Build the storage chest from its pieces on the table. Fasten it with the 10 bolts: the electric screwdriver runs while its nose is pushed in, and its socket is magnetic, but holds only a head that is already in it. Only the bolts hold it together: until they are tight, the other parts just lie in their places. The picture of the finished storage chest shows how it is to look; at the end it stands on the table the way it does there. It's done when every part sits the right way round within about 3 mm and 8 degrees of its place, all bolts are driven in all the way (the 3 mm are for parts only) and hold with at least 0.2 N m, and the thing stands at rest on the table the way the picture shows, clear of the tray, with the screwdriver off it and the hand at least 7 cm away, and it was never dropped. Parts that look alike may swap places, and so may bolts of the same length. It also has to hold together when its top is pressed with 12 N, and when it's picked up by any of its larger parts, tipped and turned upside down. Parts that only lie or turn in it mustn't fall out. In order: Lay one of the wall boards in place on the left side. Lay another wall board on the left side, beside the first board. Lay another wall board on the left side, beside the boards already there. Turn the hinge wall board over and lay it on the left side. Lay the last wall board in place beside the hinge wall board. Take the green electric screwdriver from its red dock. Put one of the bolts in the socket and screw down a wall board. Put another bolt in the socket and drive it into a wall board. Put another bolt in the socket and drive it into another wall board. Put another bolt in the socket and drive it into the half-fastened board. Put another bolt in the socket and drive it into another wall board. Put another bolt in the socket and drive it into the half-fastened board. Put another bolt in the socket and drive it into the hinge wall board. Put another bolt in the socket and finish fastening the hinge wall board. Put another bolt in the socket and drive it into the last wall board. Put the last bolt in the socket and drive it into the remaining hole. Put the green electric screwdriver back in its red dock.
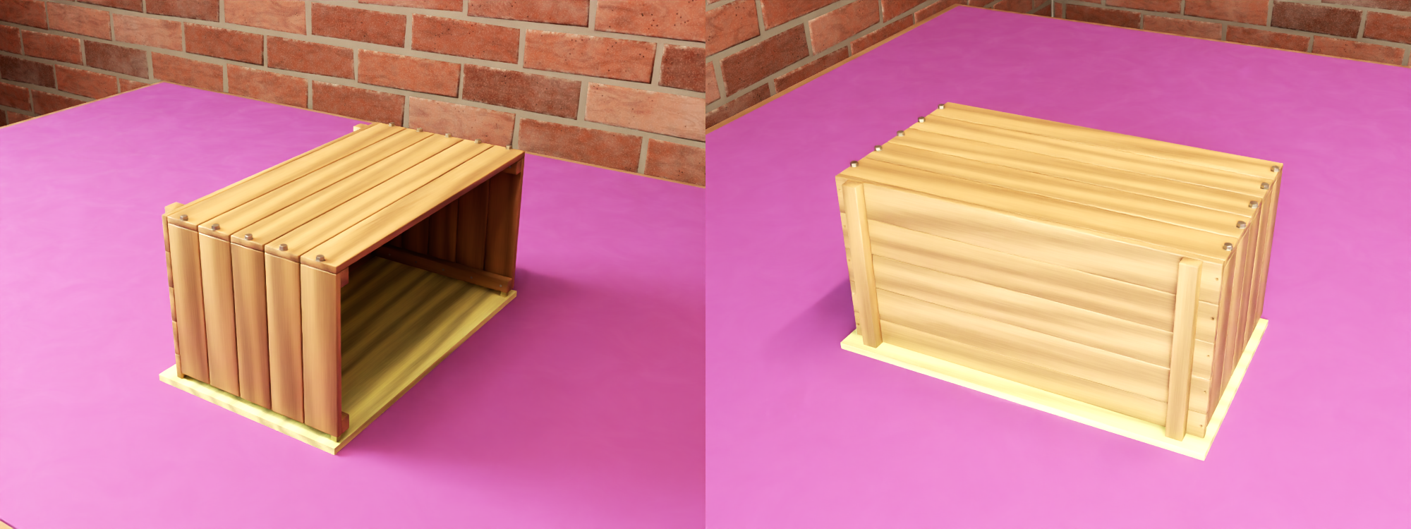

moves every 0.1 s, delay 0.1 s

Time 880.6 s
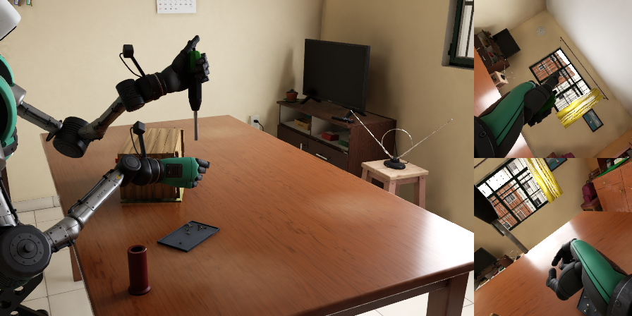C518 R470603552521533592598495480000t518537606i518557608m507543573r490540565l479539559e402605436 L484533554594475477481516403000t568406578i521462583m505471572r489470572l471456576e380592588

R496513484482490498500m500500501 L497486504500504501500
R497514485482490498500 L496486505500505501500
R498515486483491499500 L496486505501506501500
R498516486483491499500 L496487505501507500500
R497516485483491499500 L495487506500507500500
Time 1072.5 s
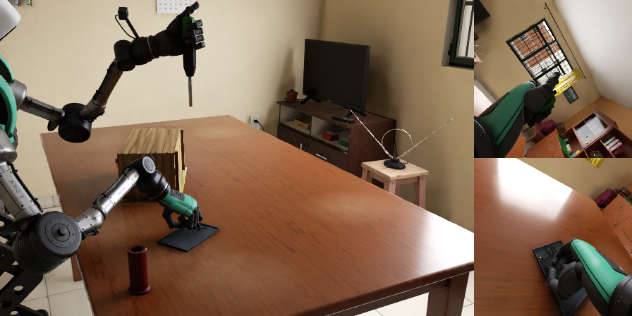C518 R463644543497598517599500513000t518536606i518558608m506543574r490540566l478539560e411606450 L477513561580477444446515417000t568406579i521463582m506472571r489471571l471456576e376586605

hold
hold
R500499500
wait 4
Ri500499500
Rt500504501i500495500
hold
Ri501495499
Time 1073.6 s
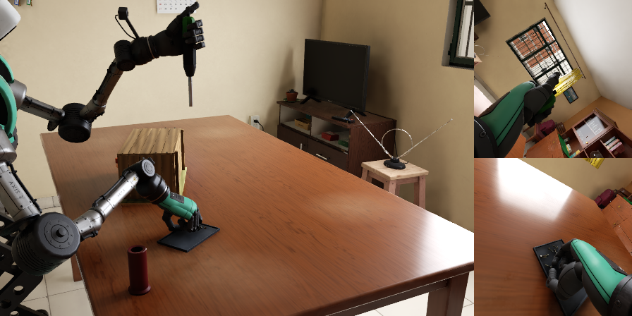C518 R463646542498598517599500513000t518537606i518557608m506543574r490540566l478539560e410606450 L477513562580477444446515417000t568406579i521463582m506472571r489471571l471456576e376586605

Rt500504500i501496500
Rt500500499i500499499
Rt500502498i500497498m500500499r500500499l501500499
Rt501505497i501494497m500500497r500500497l501500497
hold
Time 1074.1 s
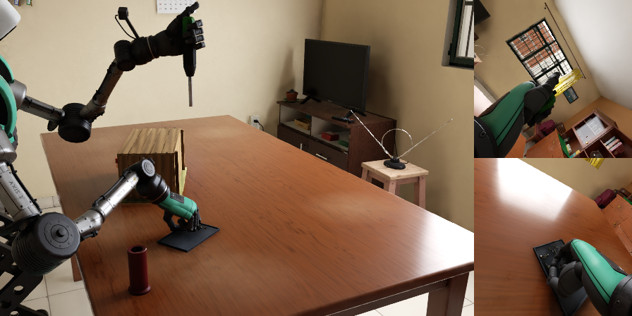C518 R463645542498598517599500513000t517540606i519553608m506543574r490540566l479539560e410606450 L477513562580477444446515417000t568406579i521463582m506472571r489471571l471456576e376586605

Rm500500497r500500497l501500497
Rm500500497r500500497l500500498
Rm500500497r500500497l500500498
Rm500500497r500500497l500500498
R500500499500498500500m500500497r500501497l500501498
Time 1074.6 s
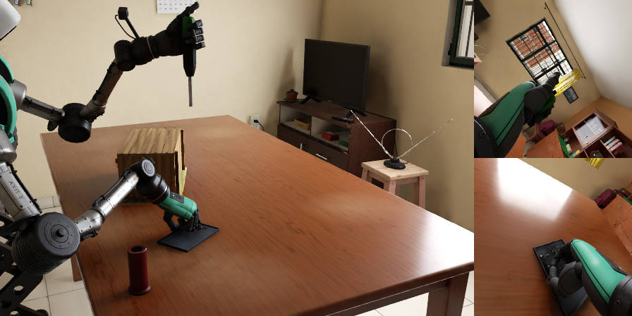C518 R463646542498598517599500513000t518541606i520551608m506543569r490540561l479539555e410606450 L477513562580477444446515417000t568406579i521463582m506472571r489471571l471456576e376586605

R502500497500494500500m500500497r500501497l500501498
R503499494500490500500m500500497l500501498e506491486
R504499491500487500500m500500497r500501498l500501498
R504499490500486500500m500501498
R505499490500486500500r500501499l500501499
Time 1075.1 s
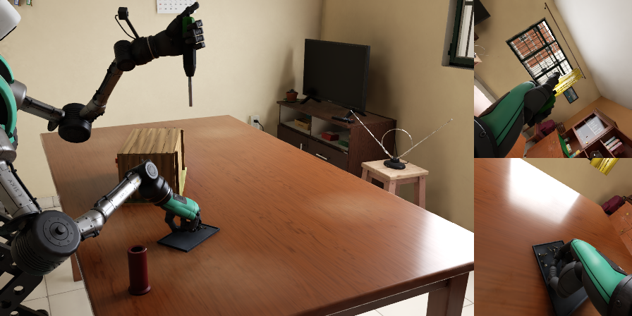C518 R464646540496599517597500525000t518541606i520551608m506543564r490541558l478541552e412603445 L477513562580477444446515417000t568406579i521463582m506472571r489471571l471456576e376586605

R504500492500487500500m500501499r500501499
R503500493500489500500r500501499
R502500495500493500500r500501499
hold
Rt500504498i500497498m500500501r500501500
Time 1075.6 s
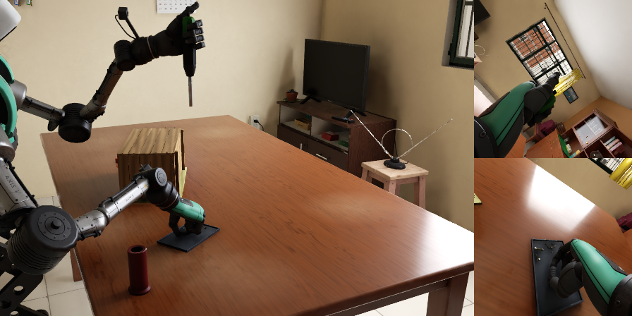C518 R466646536493599515590500544000t518541606i520551608m506545563r490542556l478542551e414598439 L477513562580477444446515417000t568406579i521463582m506472571r489471571l471456576e376586605

Rt500500499i500501499m500499505r500499502l500499501
Rt500497500i499505500m500501508r500498506l500499505
Rt500496500i499506500m500499509r500498509l501498507
hold
Rm500499504l500499503
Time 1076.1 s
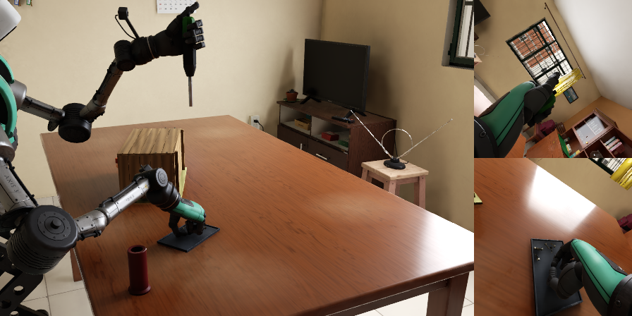C518 R466646536493599515589500545000t517538606i519555608m506544570r490540562l478540556e414598439 L477513562580477444446515417000t568406579i521463582m506472571r489471571l471456576e376586605

Rr500500502l500500502
Rl500500501
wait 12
R499496500
R499490500 L499499500
R499483500
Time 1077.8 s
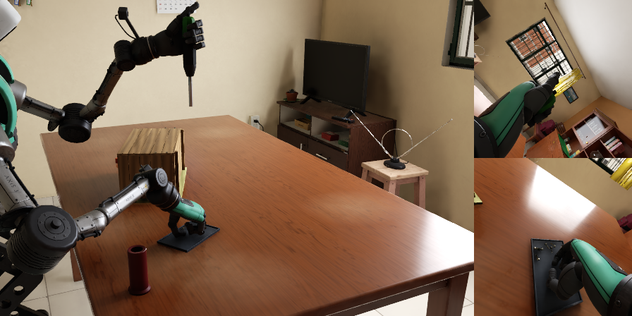C518 R466645536493599515589500545000t517536606i518558608m506543574r490540566l479540559e414598439 L477513562580477444446515417000t568406579i521463582m506472571r489471571l471456576e376586605

R499477498501500501500 L498500500
R500481497 L498500500
R501496498 L498500500
R500507500
hold
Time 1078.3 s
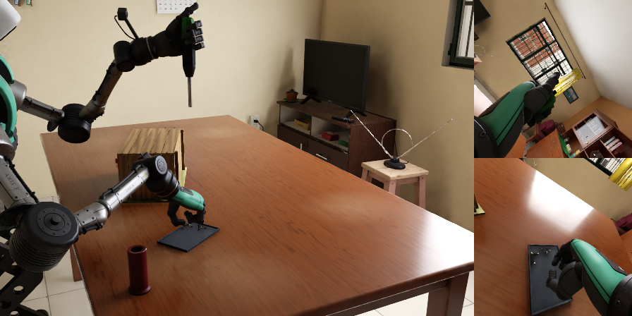C518 R466638536492598516590500545000t517536606i518558608m506543574r490540566l479540559e415596437 L477513562580477444446515417000t568406579i521463582m506472571r489471571l471456576e376586605

hold
L499499500
hold
hold
hold
hold
hold
hold
hold
R500500500
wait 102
R498500502500503500500
R497500505500508500500
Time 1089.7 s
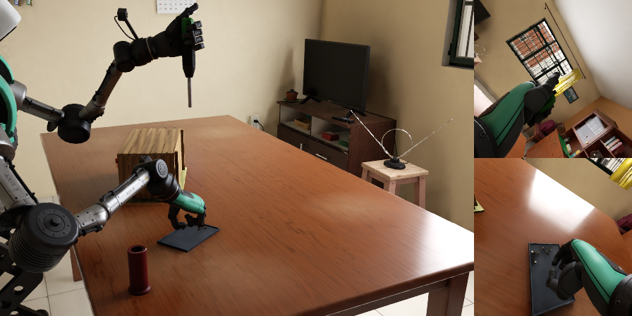C518 R466640536492598516589500545000t517536606i518558608m506543574r490540566l479540559e415597438 L477514562580477444446515417000t568406579i521463582m506472571r489471571l471456576e376586605

R497501507500513500500
R496501508500516500500
R496502509499517500500
R496502510499518499500
R496502510500518499500e498510522
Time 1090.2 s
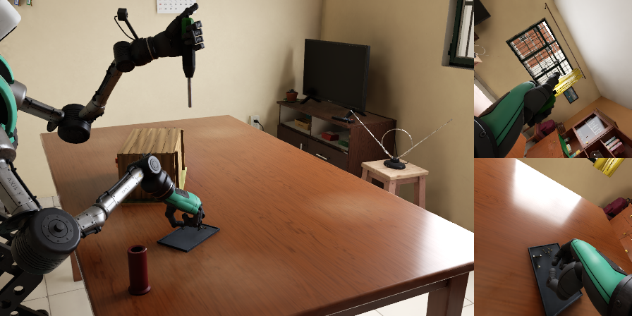C518 R465641539495598517597501524000t517536606i518558608m506543574r490540566l479540559e413602444 L477514562580477444446515417000t568406579i521463582m506472571r489471571l471456576e376586605

R496502509500518500500
R496502509500517500500
R496503509499517500500
R496503509499516500500
R496502508500514500500
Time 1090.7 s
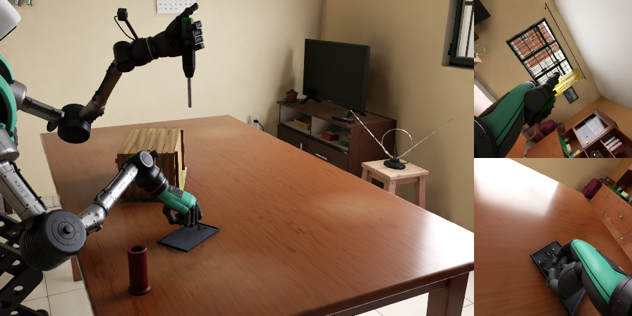C518 R463642544501598518600500492000t517536606i518558608m506543574r490540566l479540559e411607456 L477514562580477444446515417000t568406579i521463582m506472571r489471571l471456576e376586605

R497503505500510499500
R499505502
R500505501
R500505500
R500503500
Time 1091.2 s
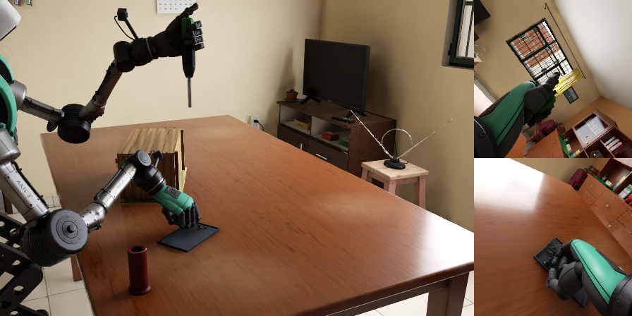C518 R462644547504598517597500477000t517536606i518558608m506543574r490540566l479540559e410609463 L477514562580477444446515417000t568406579i521463582m506472571r489471571l471456576e376586605

hold
hold
hold
hold
hold
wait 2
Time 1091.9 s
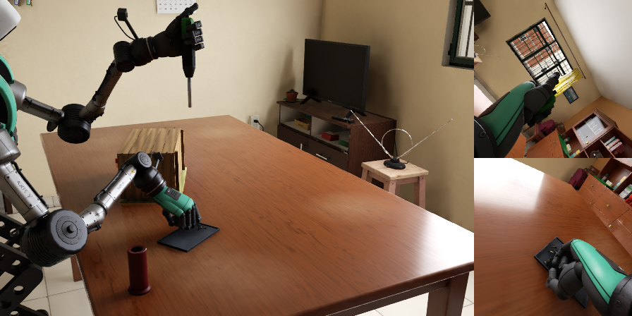C518 R462645547504598517597500478000t517537606i518558608m506543574r490540566l479540559e409610463 L477514562580477444446515417000t568406579i521463582m506472571r489471571l471456576e375586605

Rt500503500i500496500
Rt500504500i500495500
Ri501495500
Rt500503501i500496500
Rt500503500
Rt500499500i500499499
Rt501501498i501497498m500500499r500500498l500500499
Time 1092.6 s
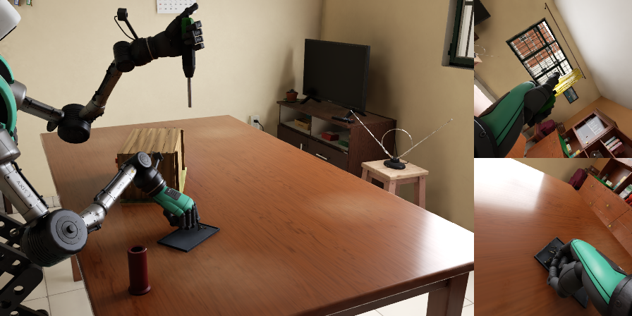C518 R462645547504598517597500478000t517541607i519553609m506543574r490540566l479540559e409610463 L477514562580477444446515417000t568406579i521463582m506472571r489471571l471456576e375586605

Rt501504497i501495497m500500497r500500497l500500497
Ri501494497
Rm500500497r500500497l501501498
Rm500500497r500500497l501501498
Rm500500497r500500497l501501498
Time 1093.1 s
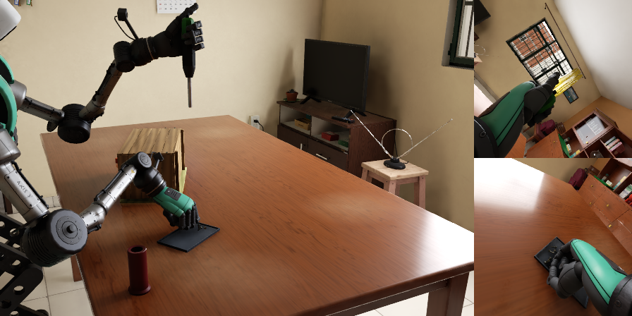C518 R462645547504598517597500478000t518540606i519551608m506543571r490540563l479540556e409610463 L477514562580477444446515417000t568406579i521463582m506472571r489471571l471456576e376586605

R499500499m500500497r500500497l500500498
R498500496m500500497r500500497l500500498
R498500494m500500497l500500498
R499500493500498500500m500500497r500501498l500500498
R499500493500494500500m500500497r500501498l500501498
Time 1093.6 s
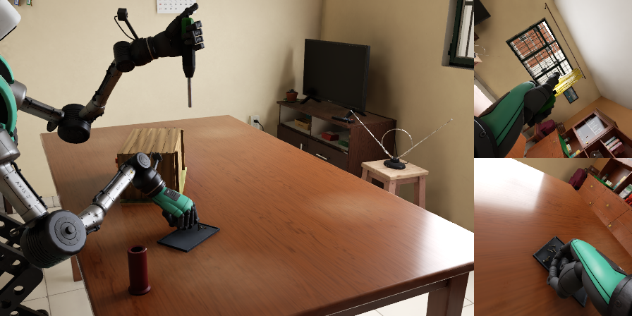C518 R462645545504598517597500478000t518540606i519551608m507544566r490540559l479541553e409610461 L477514562580477444446515417000t568406579i521463582m506472571r489471571l471456576e375586605

R500500493500489500500m500501498
R501500492500485500500r499501499
R502500492500483500500i501496498r499502500
R502500492500483500500m500500501l500500501e506488477
R502499492500483500500r500501501
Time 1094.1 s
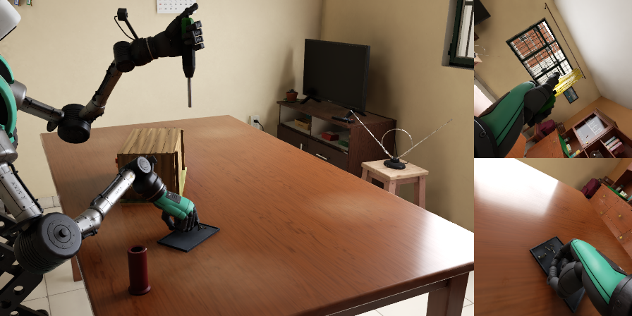C518 R462645542501598517600500498000t518540606i519551608m507544563r490542557l479542551e410607452 L477514562580477444446515417000t568406579i521463582m506472571r489471571l471456576e375586605

R502499492500484501500m500500502r500500501
R502499492500486501500m500500501
R501499494501489500500
R501499496t500501499i500500499m500500503r500500502l501499502
Rt500498500i499504500m500499507r500497504l500499503
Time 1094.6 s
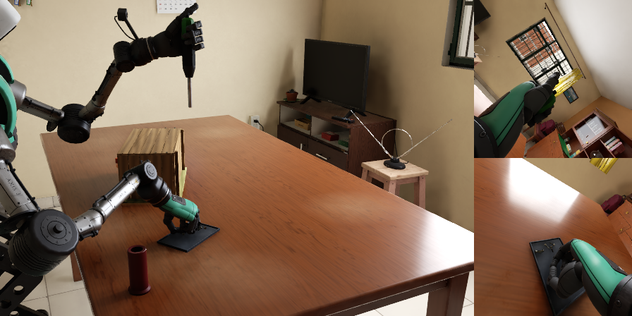C518 R463645538496599517597500524000t518540606i520551608m507544565r490542558l478542552e412602443 L477514562580477444446515417000t568406579i521463582m506472571r489471571l471456576e375586605

R500499500500500500500t500496501i499506500m500499508r500499505l500499504
Rm500500503r500499503
Rm500500502r500500502
Rt500499500m500500502r500500502l500500502
Rr500500502
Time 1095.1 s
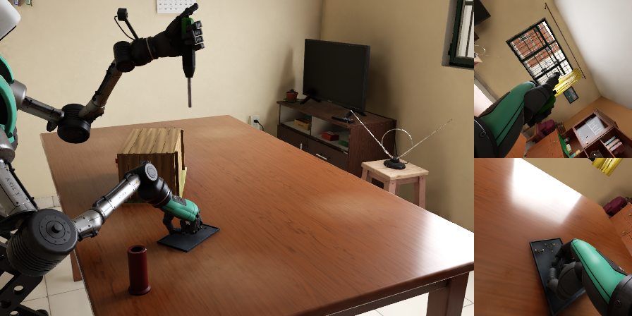C518 R463645538496598517597500525000t518537607i519557608m507543573r490540564l478540557e412601442 L477514562580477444446515417000t568406579i521463582m506472571r489471571l471456576e375586605

Rr500500502
Rl501499502
Rr500500501
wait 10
R499494500
R498487499 L499498500
R500480495
R501478490
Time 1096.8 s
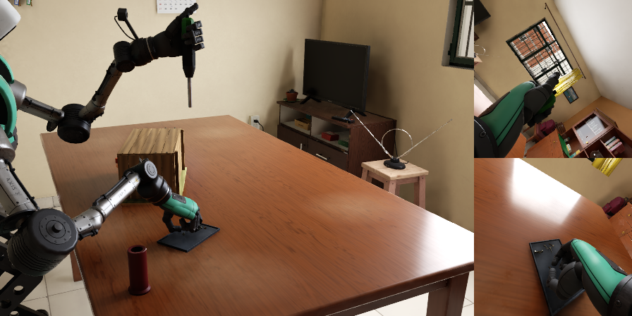C518 R463643538496598517597500525000t518536606i519558608m507543574r490541566l479539560e412601442 L477514562580477444446515417000t568406579i521463582m506472571r489471571l471456576e375586605

R502489491499500500500 L499498499
R500504496
R499509500
hold
hold
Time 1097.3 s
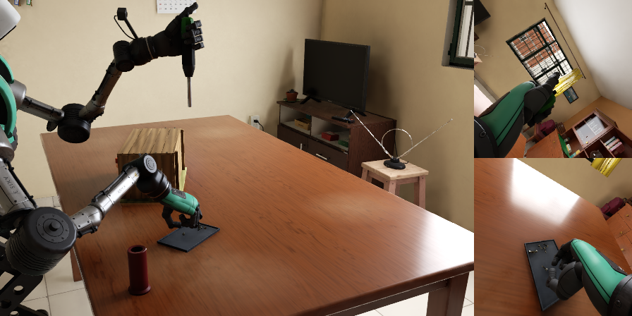C518 R463640535496599516597500525000t518536606i519558608m507543574r490541566l479539560e413599440 L477513562580477444446515417000t568406579i521463582m506472571r489471571l471456576e375586605

hold
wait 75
R500500501500502500500
R499502503500506500500
R498504505501510500500
R498507506501514500500
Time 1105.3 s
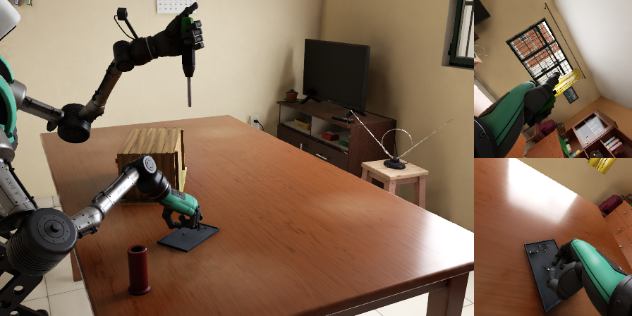C518 R463641536496599517598500520000t518536606i519558608m507543574r490541566l479539560e412600441 L477513562580477444446515417000t568406579i521463582m506472571r489471571l471456576e375586605

R499507507500515500500
R499507506500513500500e499508516
R499506504500510500500
R500506501
R500505500 L499498499501500501500
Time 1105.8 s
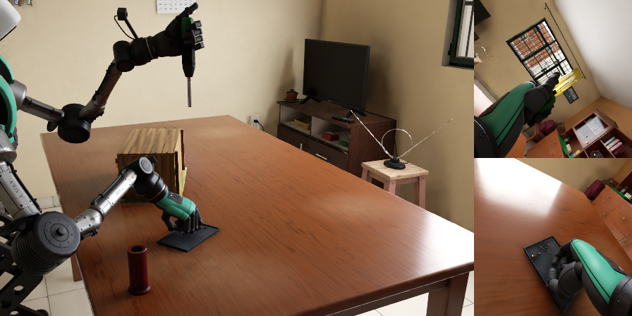C518 R463644538500598518600501498000t518536606i519558608m507543574r490541566l479539560e411605448 L477513562580477444446515417000t568406579i521463582m506472571r489471571l471456576e376586605

R500505499
R500504499
hold
hold
hold
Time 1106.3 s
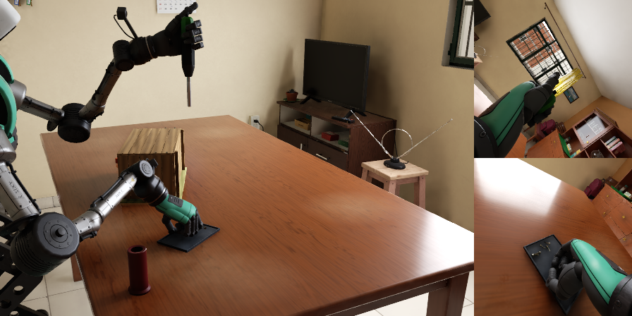C518 R463646538500598518600500498000t518536606i519557608m507543574r490541566l479539560e410606449 L476513562580477444446515417000t568406579i521463582m506472571r489471571l471456576e376586606

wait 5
Ri499501501 L500499499
Rt499499501
hold
hold
hold
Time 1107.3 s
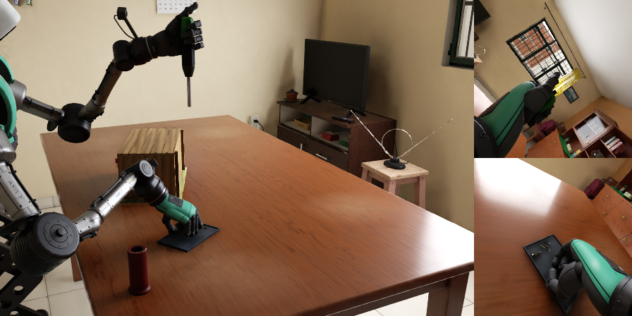C518 R463646538500598518600500498000t517536606i518558608m507543574r490541566l479539560e410606449 L477513562580477444446515417000t568406579i521463582m506472571r489471571l471456576e376586606

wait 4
Rt500504500i501495500
hold
Rt500504500i501495500
Rt500503500i500497500
Rt500499500i500499500
Rt500501498i500497498m500500499r500500499l500500499
